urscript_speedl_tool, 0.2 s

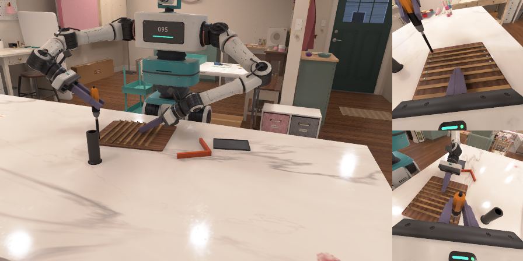R -358 332 1083, 79 62 3, 3 0 -100, 27. L -212 464 1171, -84 53 12, 15 0 99, 0. Base. Camera 495, 1 37 93, 100 -4 0

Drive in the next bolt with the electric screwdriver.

speedl(in_tool([0.000, 0.000, 0.000, 0.00, 0.00, 0.00]), a=5) # right
rq_move(255) # right
speedl(in_tool([0.000, 0.000, 0.000, 0.00, 0.00, 0.00]), a=5) # left
rq_move(255) # left
set_base([0.000, 0.000, 0.00])
